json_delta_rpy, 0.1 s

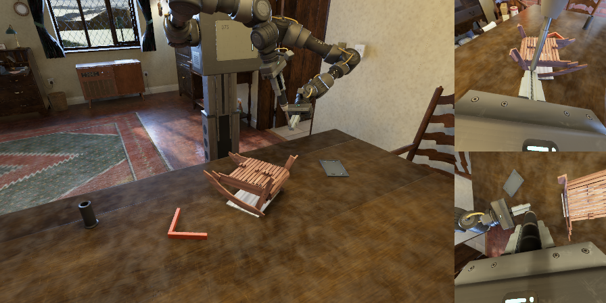R 466 22 403, 5 36 -93, 51 -81 -29, 31. L 467 96 236, 52 -72 -47, -85 -48 -21, 2. Base. Camera 1287 -552 657, -81 34 -47, 40 92 -2

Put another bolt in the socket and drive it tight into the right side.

{"right": {"grip": 0.00}, "left": {"position": {"x": -0.1, "y": -0.3, "z": 0.2}, "grip": 0.00}}
